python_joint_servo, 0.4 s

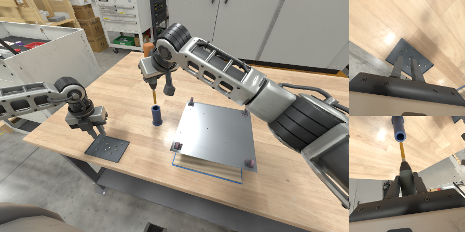R joints 76 -11 -69 68 49 -67 26, 528 217 241, 46 51 -73, -74 67 0, 34. L joints 40 80 -57 109 -103 77 55, 358 393 60, 0 0 -100, 45 -89 0, 23. Torso joints 390. Base. Head 16 46. Camera 118 22 505, 67 19 -72, 27 -96 0
right.servo_j([1.325, -0.184, -1.200, 1.187, 0.860, -1.164, 0.453])
right.gripper.move(0.034)
left.servo_j([0.690, 1.389, -0.989, 1.911, -1.801, 1.347, 0.968])
left.gripper.move(0.023)
torso.move(0.390)
base.move(0.000, 0.000, 0.000)
head.move(0.273, 0.801)

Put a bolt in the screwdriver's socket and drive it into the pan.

right.servo_j([1.326, -0.182, -1.199, 1.192, 0.859, -1.166, 0.455])
right.gripper.move(0.000)
left.servo_j([0.675, 1.381, -0.977, 1.902, -1.814, 1.339, 1.264])
left.gripper.move(0.013)
head.move(0.275, 0.801)
